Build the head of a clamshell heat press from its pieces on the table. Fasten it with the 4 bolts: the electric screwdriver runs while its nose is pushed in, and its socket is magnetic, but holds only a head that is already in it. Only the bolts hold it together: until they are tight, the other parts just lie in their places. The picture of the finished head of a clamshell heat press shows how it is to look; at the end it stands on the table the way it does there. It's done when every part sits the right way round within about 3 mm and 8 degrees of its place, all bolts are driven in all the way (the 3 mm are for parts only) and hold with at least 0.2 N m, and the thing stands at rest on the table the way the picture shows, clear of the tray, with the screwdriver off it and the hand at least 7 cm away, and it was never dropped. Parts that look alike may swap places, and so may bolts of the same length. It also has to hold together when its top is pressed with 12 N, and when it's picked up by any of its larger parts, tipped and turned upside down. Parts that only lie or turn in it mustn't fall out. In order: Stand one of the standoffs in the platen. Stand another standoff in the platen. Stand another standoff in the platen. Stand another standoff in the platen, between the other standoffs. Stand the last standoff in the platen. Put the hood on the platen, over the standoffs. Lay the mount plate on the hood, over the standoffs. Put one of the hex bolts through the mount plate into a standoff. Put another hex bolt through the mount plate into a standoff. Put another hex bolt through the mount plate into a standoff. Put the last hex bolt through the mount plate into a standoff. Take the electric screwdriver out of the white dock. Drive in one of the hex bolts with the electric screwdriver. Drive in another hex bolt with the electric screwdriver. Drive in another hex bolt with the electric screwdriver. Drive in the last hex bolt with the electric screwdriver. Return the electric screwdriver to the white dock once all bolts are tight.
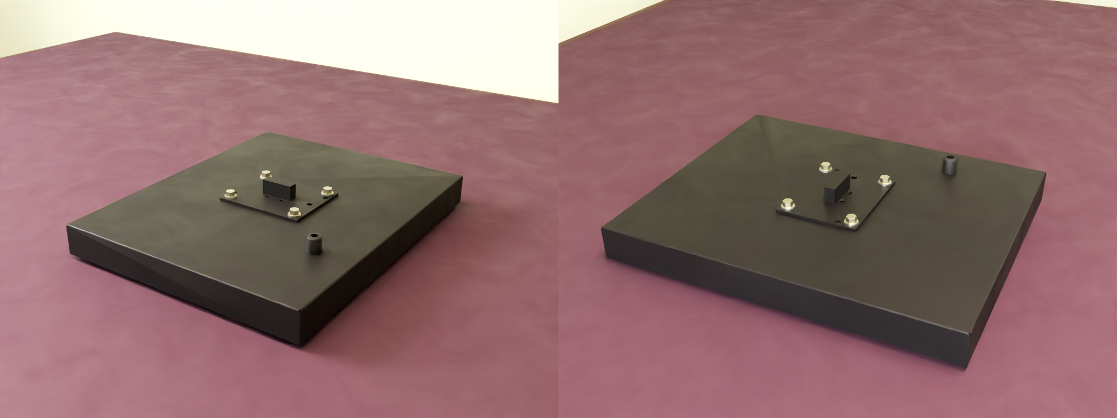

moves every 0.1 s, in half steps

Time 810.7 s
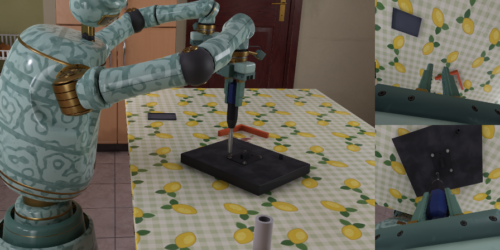C519 R538608619500600500568500427031e507567555 L520604737500600500598500517020e451565753

R502502504
R500504500
R497504499
R497502499
R497502499
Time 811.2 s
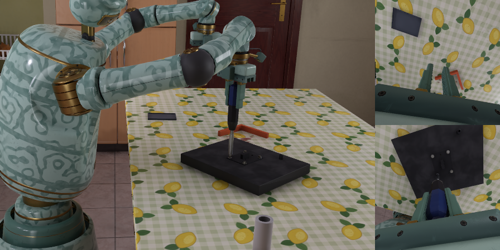C519 R539609619500600500568500427031e507568555 L520604737500600500598500517020e451565753

R497504499
R500504500
R500502500
R498504501
hold
